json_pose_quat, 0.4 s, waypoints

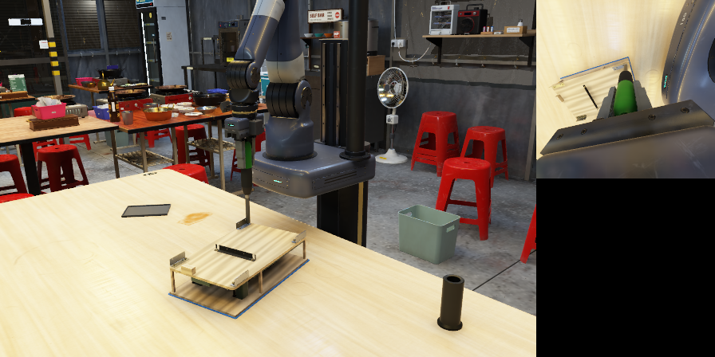R 271 77 1003, 1 0 -100, -95 -32 -1, 30. Base. Camera 979 1100 1332, -58 -76 -29, -79 61 -3
{"arm": {"position": [0.271, 0.077, 1.003], "rotation": [0.002, -0.812, 0.583, -0.005], "gripper": 0.030}, "base": [0.000, 0.000, 0.000]}

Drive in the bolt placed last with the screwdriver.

{"arm": {"position": [0.271, 0.078, 1.000], "rotation": [0.000, -0.812, 0.583, -0.004], "gripper": 0.000}}
